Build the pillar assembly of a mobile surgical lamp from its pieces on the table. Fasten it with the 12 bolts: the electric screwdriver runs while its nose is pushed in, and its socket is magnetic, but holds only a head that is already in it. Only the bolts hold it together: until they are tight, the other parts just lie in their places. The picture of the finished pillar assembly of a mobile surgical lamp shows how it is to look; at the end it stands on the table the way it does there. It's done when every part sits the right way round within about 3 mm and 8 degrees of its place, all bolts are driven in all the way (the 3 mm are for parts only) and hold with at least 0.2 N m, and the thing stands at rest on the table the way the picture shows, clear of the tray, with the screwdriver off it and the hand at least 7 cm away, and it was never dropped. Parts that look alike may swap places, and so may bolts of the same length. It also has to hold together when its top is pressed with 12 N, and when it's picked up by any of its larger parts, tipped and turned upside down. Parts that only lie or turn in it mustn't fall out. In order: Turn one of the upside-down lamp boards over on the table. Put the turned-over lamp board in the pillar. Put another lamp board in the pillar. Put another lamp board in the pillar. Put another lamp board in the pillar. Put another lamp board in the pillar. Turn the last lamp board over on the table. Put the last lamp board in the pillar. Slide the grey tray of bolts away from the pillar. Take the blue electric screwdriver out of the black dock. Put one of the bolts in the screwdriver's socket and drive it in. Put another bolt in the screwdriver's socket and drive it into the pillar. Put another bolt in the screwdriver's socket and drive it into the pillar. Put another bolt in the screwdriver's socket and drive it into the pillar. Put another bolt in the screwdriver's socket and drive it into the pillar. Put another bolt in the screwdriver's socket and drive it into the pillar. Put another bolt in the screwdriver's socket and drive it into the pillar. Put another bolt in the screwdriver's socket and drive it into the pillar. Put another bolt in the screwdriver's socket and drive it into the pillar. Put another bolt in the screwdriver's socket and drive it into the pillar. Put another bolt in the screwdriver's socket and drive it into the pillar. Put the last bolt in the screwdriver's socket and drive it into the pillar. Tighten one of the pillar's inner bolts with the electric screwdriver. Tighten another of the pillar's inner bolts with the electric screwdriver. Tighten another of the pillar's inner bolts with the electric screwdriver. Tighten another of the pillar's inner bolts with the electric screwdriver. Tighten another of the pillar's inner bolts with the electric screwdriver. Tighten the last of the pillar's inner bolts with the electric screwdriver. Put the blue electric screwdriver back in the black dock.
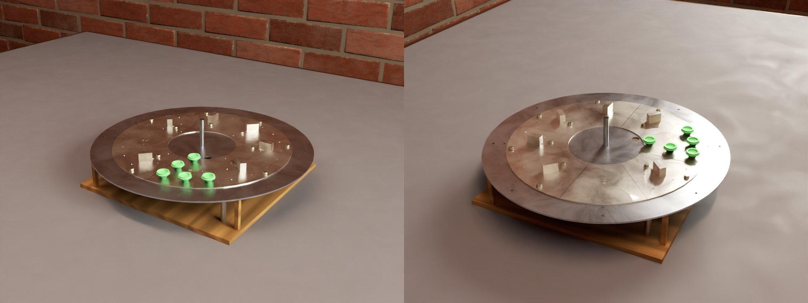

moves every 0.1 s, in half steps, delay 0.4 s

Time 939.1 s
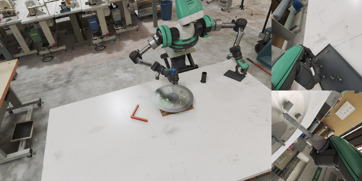C541 R545721513519508402597514520000t535564603i520537569m506536568r491532565l479530563e469725625 L688763572499600500443499582002t518465606i519440608m506457574r490460566l479461560e711698669

hold
R500498500
R500496500
Ri502507489
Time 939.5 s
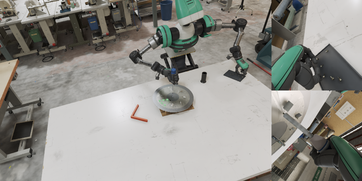C541 R545721513519509402597514520000t535564603i520537569m505536568r491532565l479530563e469725625 L688763572499600500443499582002t518465606i519440608m506457574r490460566l479461560e711698669

hold
R500498500
Ri501507489m500508490
R499500498
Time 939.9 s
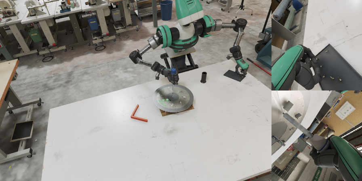C541 R545721513519509402597514520000t535564603i520537569m505536569r491532565l479530563e469725625 L688763572499600500443499582002t518465606i519440608m506457574r490460566l479461560e711698669

hold
R500502500
hold
hold
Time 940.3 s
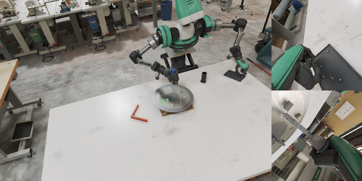C541 R545721513519508402597514520000t535564603i520537569m505536568r491532565l479530563e469726625 L688763572499600500443499582002t518465606i519440608m506457574r490460566l479461560e711698669

hold
hold
hold
hold
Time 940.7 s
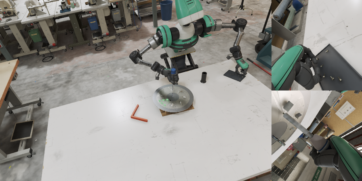C541 R544721513519508402597514520000t535564603i520537569m505536569r491532565l479530563e469726625 L688763572499600500443499582002t518465606i519440608m506457574r490460566l479461560e711698669

R500500500
R500496500
R498494501
R495494504i500507489
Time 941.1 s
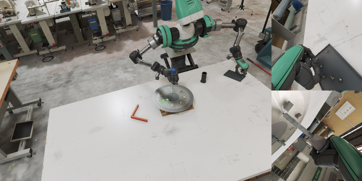C541 R544721513519508402597514520000t535564603i520537569m505536569r491532565l479530563e469726625 L688763572499600500443499582002t518465606i519440608m506457574r490460566l479461560e711698669

hold
Rm501508490
R498498501
R498500501
